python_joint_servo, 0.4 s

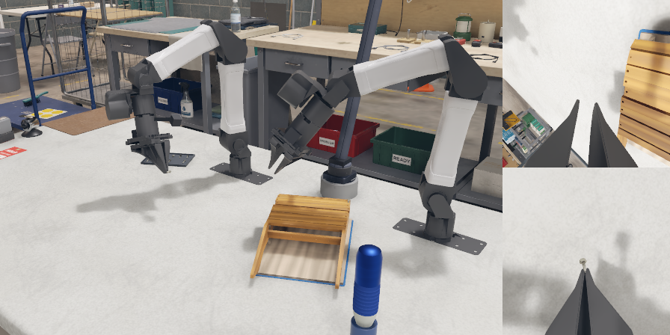R joints -24 0 114 64 69 64, 334 -315 102, 17 31 -93, 98 1 18, 1. L joints 60 -7 116 33 99 72, 236 -39 142, 44 -46 -78, -11 83 -55, 16. Camera 1151 657 618, -71 -59 -38, -64 77 -2
right.servo_j([-0.418, 0.005, 1.996, 1.111, 1.208, 1.123])
right.gripper.move(0.001)
left.servo_j([1.052, -0.127, 2.022, 0.579, 1.724, 1.251])
left.gripper.move(0.016)

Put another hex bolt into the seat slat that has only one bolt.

right.servo_j([-0.151, -0.027, 1.989, 1.131, 1.111, 1.133])
right.gripper.move(0.000)
left.servo_j([1.100, -0.087, 2.097, 0.254, 1.781, 1.351])
